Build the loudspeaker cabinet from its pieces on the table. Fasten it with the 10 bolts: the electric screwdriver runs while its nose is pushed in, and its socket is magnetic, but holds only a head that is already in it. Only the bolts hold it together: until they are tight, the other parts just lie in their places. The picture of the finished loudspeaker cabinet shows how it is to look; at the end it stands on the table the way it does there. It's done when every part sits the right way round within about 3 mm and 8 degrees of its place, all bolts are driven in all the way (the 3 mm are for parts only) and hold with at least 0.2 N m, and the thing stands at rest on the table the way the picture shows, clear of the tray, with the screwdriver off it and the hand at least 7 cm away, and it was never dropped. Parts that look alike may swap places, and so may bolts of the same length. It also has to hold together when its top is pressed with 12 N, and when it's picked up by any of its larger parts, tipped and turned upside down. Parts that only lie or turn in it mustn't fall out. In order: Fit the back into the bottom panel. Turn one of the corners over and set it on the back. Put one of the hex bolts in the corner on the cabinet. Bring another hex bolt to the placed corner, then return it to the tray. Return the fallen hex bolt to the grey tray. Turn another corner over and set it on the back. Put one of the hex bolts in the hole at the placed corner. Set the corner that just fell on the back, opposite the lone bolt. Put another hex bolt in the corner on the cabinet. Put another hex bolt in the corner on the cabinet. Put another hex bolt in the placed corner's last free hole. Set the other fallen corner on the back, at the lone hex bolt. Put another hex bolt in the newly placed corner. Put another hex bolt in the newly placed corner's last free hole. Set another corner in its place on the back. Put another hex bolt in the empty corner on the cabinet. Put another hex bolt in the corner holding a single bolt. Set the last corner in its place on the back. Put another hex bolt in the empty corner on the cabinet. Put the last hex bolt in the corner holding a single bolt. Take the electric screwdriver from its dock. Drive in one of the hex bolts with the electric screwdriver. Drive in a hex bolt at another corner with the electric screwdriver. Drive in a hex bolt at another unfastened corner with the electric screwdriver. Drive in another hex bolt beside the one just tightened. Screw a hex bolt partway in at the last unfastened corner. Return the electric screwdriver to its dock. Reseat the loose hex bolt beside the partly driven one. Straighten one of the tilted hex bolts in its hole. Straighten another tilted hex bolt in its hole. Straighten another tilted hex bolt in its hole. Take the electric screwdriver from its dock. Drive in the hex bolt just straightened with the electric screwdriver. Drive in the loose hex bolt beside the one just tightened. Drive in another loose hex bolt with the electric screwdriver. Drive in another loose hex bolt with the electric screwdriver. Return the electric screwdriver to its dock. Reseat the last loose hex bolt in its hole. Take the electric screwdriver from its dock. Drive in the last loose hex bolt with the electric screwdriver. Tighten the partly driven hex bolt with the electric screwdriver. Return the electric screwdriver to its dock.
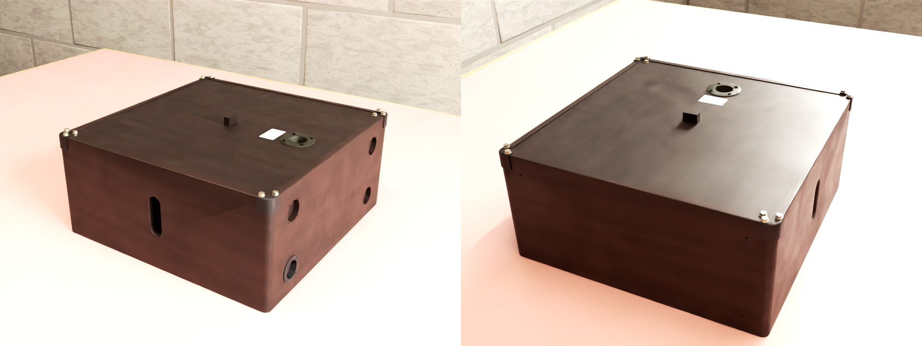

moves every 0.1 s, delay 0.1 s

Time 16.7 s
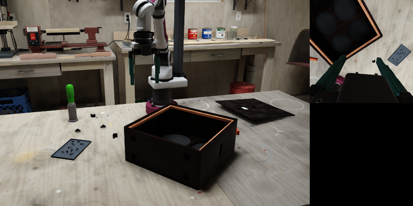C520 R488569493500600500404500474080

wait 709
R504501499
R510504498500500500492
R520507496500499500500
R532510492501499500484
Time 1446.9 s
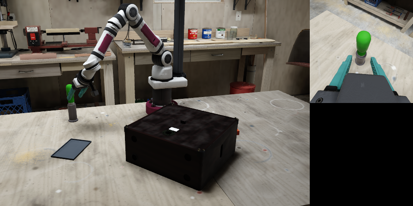C520 R400605560450571550570499571048

done
